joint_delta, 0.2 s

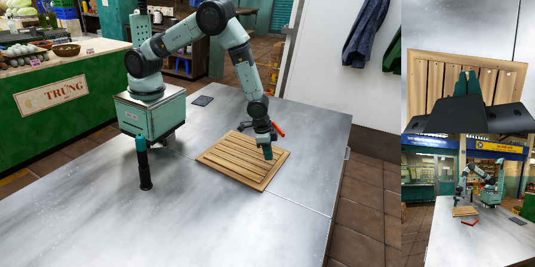R joints -1 53 8 103 -10 6 2, 543 61 79, 30 12 -95, 23 -97 -6, 6. Camera 711 -725 649, -45 72 -53, 84 54 2

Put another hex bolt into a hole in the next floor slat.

R499506497507500476501494
